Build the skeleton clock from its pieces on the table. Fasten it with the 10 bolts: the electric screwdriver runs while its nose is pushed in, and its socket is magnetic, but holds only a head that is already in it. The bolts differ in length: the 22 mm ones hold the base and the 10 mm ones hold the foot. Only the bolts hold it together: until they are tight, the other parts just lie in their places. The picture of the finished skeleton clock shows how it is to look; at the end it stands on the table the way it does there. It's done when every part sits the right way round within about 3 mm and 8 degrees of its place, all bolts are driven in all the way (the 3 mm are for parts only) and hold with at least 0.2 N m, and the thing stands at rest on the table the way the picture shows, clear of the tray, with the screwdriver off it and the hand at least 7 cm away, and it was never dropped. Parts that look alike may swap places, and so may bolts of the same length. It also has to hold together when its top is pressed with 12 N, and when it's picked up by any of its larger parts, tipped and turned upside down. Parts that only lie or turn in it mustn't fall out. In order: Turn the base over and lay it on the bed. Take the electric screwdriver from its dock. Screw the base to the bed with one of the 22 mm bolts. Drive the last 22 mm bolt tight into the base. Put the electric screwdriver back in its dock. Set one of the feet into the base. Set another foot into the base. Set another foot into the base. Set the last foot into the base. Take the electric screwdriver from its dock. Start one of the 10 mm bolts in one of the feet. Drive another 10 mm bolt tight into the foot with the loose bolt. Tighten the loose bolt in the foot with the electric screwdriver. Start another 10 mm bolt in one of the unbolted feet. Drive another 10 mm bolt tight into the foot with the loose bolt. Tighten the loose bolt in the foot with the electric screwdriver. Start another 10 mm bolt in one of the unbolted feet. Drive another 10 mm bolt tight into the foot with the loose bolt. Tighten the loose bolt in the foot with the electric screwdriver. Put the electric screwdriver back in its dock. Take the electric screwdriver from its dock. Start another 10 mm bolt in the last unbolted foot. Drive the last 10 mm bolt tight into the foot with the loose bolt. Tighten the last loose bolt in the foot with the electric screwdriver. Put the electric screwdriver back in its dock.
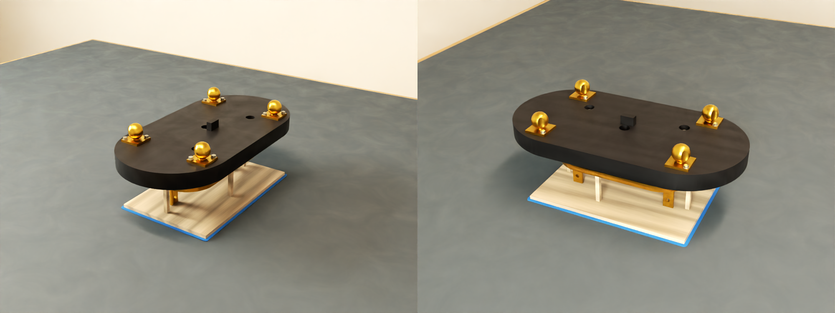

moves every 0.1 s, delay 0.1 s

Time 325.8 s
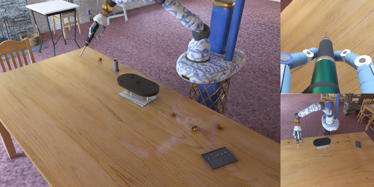C533 R429649646445578471534553578019t500475645i513511645m493507645e534581627

R480490502489512510500
R480490504488512509500
R480490505487513509500
R482490506487513509500
R483490509487514508500i468476471
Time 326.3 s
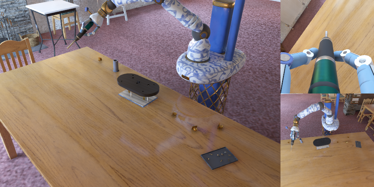C533 R417645647426561471539574555019t500475645i513511645m494507645e533582630

R484489512487514508500
R484489513487514508500
R485489516486514508500m530478469
R486488517485514508500i469476471
R488487519485514507500
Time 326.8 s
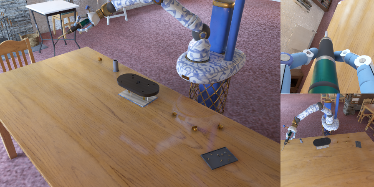C533 R407639652412542479538590523019t500475645i513511645m494507645e532583633

R490487519485514507500
R492486520485514506500
R493486522485514505500
R495487522485514505500m529478469
R497488523484514505500
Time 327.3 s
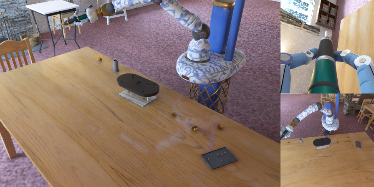C533 R401632661404528494528595487018t500475645i513511645m494507645e532584637

R498489523484513505500
R499491524484513504500i469475471
R501495524483514504500
R502497524482514504500
R503499523483514502500m528478470
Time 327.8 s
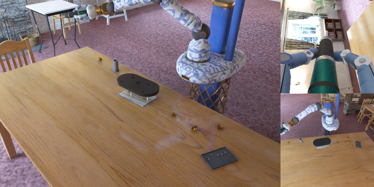C533 R400627673403521512512587451018t500475645i513511645m495507645e532584638

R504501524485513501500
R506504522489512499500
R508507521492511496500
R510508520495510493500
R512509519497509492500
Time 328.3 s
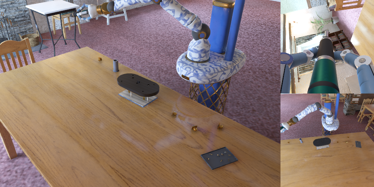C533 R402629685408526529498571430018t500475645i513511645m495507644e532584640

R512510518498508492500i470475471
R512511517498508491500
R514511516497508491500
R516510516497508491500
R516511515497508491500m527478471
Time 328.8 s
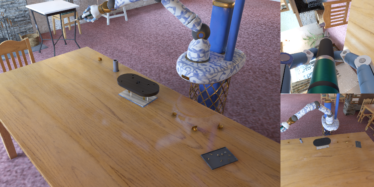C533 R409636695419542541497567426018t500475645i513511645m495507644e534583647

R516511514497508491500
R517511512497508492500
R518511511496508492500
R519510509495509492500
R519509508493509492500
